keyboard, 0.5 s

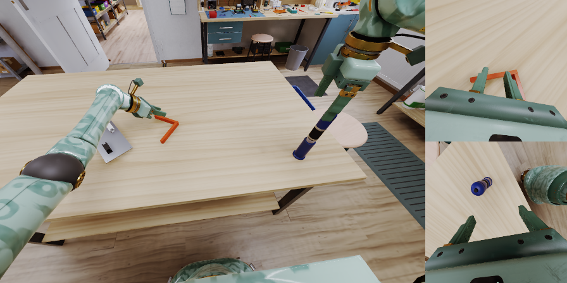R 292 247 329, 0 100 0, -23 0 -97, 95. L -237 452 540, 50 71 50, 71 0 -71, 35. Base. Camera 520, 0 78 63, 100 0 0

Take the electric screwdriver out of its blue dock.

B 0 -82 0.0
